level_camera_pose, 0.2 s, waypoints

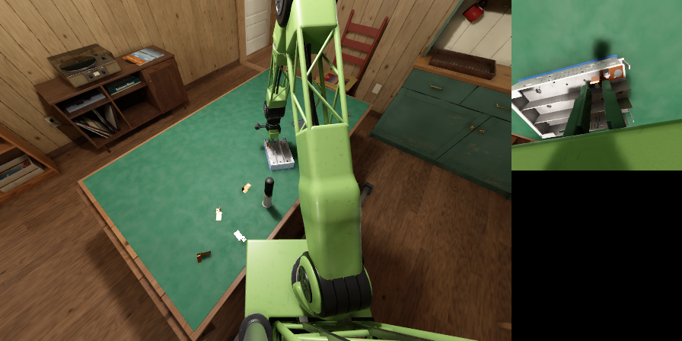R 88 766 743, 0 100 -1, -16 1 99, 20. Base. Head 0 54. Camera 807, 0 81 59, 100 0 0
R522691436500600499484501599020 B500500500 E500500

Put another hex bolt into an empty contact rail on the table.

R524689437503600498482503598020
